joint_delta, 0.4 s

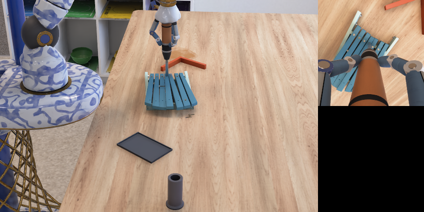R joints -31 32 14 97 -5 49 36, 423 336 176, 0 8 -100, 99 16 1, 29, tips 0 -27 145, 18 10 143, -18 9 142. Torso joints 529. Base. Camera 531 -1468 903, -7 87 -48, 100 8 0

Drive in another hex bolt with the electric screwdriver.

R499501500500500499501485t499517493i485488490m517489490 B500500500
